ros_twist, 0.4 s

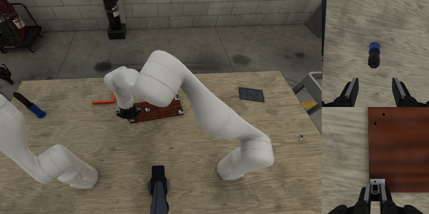R 349 137 47, 0 0 -100, 14 -99 0, 12. L 419 667 286, 0 0 -100, 22 -98 0, 51. Camera -90 -4 813, 55 -3 -84, -5 -100 0

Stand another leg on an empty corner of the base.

right_twist: {linear: {x: 0.000, y: -0.001, z: -0.003}, angular: {x: 0.00, y: 0.00, z: 0.00}}
right_gripper: {position: 0.024}
left_twist: {linear: {x: 0.000, y: 0.000, z: 0.000}, angular: {x: 0.00, y: 0.00, z: 0.00}}
left_gripper: {position: 0.051}
